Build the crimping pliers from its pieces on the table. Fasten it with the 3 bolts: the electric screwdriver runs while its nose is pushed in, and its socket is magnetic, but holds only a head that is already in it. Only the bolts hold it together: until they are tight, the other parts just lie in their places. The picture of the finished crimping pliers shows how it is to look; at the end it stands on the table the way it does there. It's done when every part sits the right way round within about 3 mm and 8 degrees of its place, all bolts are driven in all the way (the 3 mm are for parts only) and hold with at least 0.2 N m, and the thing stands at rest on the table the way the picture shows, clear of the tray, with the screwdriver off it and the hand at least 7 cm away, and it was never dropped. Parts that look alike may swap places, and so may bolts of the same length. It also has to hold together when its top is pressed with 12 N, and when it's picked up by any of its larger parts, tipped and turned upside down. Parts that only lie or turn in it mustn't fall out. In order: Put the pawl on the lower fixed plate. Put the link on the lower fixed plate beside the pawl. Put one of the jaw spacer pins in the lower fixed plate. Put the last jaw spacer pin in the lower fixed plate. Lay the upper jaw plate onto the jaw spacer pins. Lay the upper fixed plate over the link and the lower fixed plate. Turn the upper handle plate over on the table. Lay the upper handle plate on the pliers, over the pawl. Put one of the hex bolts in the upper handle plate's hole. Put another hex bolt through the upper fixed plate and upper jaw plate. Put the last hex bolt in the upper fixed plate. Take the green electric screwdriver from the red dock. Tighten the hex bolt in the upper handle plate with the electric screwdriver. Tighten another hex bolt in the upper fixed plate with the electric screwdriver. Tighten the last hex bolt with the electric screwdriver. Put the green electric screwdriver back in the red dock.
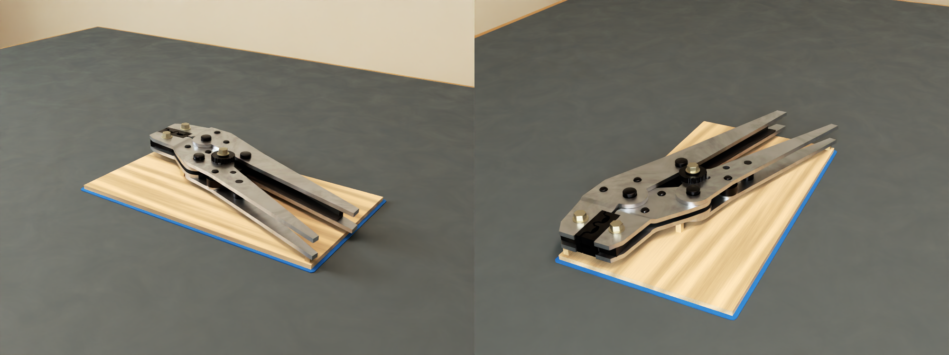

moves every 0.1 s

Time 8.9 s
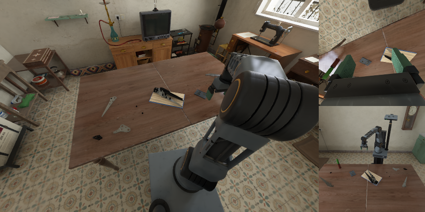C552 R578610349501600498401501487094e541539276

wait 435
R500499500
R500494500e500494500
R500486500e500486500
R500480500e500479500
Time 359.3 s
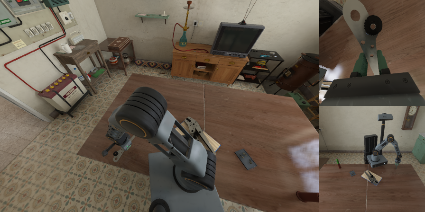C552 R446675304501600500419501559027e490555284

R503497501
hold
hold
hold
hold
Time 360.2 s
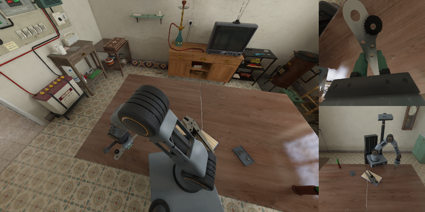C552 R449674306501600500424501565027e491555285

R512499518500506500500 B483501447
R513499517500506500500 B480501437
R512499516500505500500 B477502429
R510499512500504500500 B475502425
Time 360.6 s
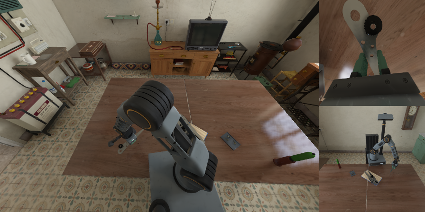C552 R453674312501600500429501570027e494554288

R508499509500503500500 B474502423
R505500505500502500500 B474502424
R502499502 B475502426
R500499500 B477502430
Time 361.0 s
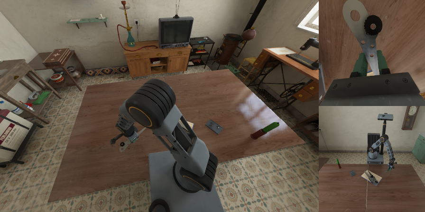C552 R456674315502600500431501572027e494554290

R497499497500499500500 B479501437
R494500493500497500500 B482501447
R491500489500496500500 B486501457
R490499487500496500500 B490501469
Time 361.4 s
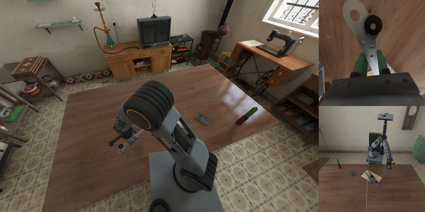C552 R453674312502600500428501569027e493554288

R488499485500495500500 B495500483
R488500483500494501500 B499500491
R490500486499495501500 B502500488
R497499496499499500500 B503500475
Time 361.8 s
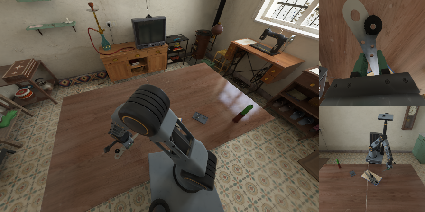C552 R449674306501600500423501564027e491555285

R505499507500503500500 B504500460
R510499515500505500500 B506500447
R512499517500505500500 B507500438
R511499516500505500500 B508500430
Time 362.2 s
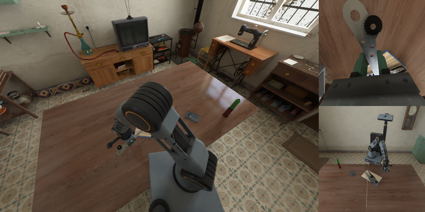C552 R453674312502600500428501569027e492554286

R510500513500505500500 B508500424
R508500511500504500500 B509500420
R506500508 B509500419
R503499504500501500500 B509500421
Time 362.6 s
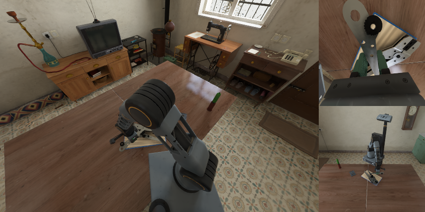C552 R455674316502600500431501572027e493554288

B508500424
R498499497500499500500 B508500431
R496499493500498500500 B507500439
R493499490500497501500 B506500451
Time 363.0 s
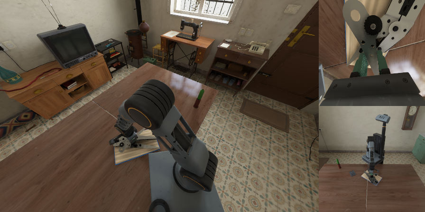C552 R454674314502600500430501571027e494554288

R491499487500496501500 B505500462
R489499484500495500500 B503500477
R488499482500494500500 B501500490
R488499481500494500500
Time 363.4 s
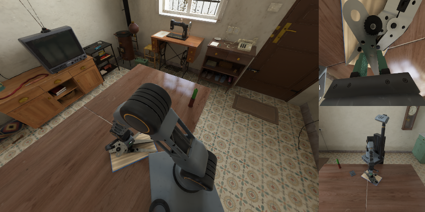C552 R450674307501600500425501566027e492554286

R490499484500495500500
R494500490499496500500
hold
R499499498
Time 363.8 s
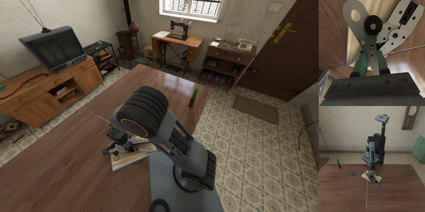C552 R447674304502600500422501562027e491555284

hold
R500499500
hold
hold
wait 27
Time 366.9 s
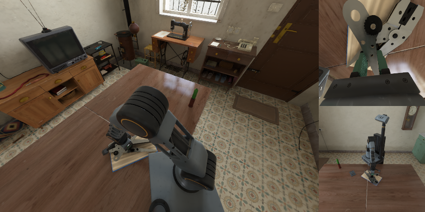C552 R447674304502600500422501562027e491555284

R501499500500501500500
R502499500500504500500
R505500500500508500500
R508500500500513500500
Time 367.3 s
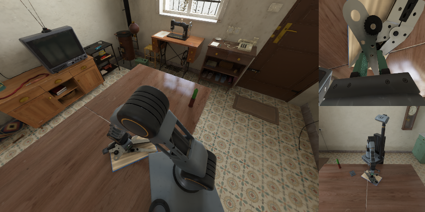C552 R449674304502600500427501569027e491555284

R512501500500519500500
R516501499500524500500
R519502499500528500500
R520503499500531500500
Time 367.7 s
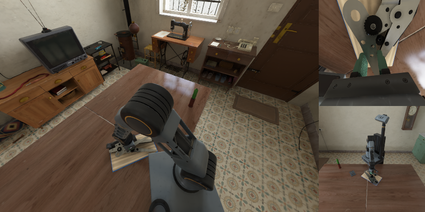C552 R456675303502600500457501590027e493553284

R519504499500531500500
R517506499500528500500
R515508499500524500500
R510511500500518500500
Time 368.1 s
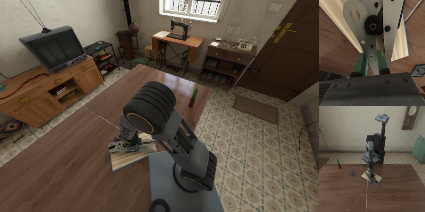C552 R462678303501600500491500600027e495552285

R507512499500513500500
R504513499500507500500
R503511499500503501500
R501508500
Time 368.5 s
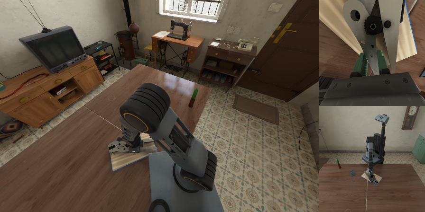C552 R464683302501600499503501600027e492555287

R500505500
hold
hold
hold
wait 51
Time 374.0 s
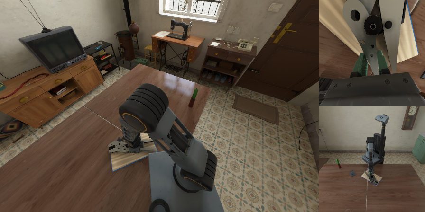C552 R464684302501600499503501600027e491556288

R500501500500501500500
R500503500500502500500
R500505500
R500505500500501500500
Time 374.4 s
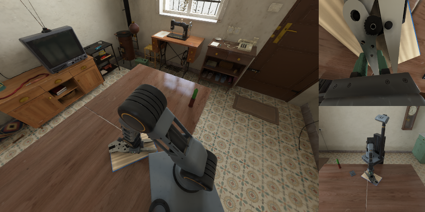C552 R464686302501600499505501600027e490557288

R500505500
R500505500
R500505500
R500504500
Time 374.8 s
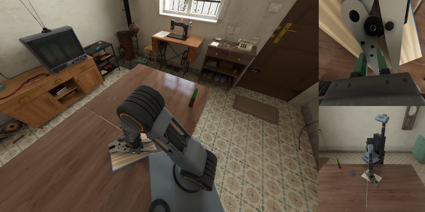C552 R464688302501600499506501600027e488559289

R500504500
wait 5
R500504500
hold
R501503500
R500502500
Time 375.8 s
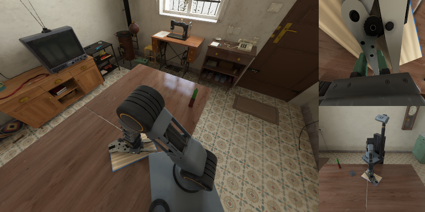C552 R464688302500600500506500600027e488559289

R500501499
hold
R499501500
R499501501
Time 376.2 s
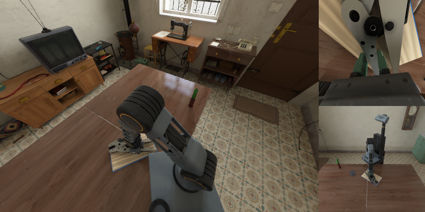C552 R464688302501600500506500600027e488559289

R500501501
hold
R501501501
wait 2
R502501500
hold
